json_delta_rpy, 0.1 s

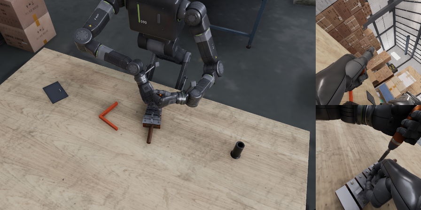R 373 160 54, -18 18 -97, 69 72 0, 0, tips 18 40 105, 20 50 107, 7 45 64, -10 42 57, -22 41 52. L 449 162 225, -8 -98 17, -99 6 -11, 0, tips 69 -94 79, 22 -33 69, 5 -29 61, -12 -28 58, -29 -50 72. Base. Camera 1167 517 1083, -58 -25 -77, -40 91 1

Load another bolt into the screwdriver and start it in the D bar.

{"left": {"position": {"x": 0.1, "y": -0.5, "z": -0.6}}}
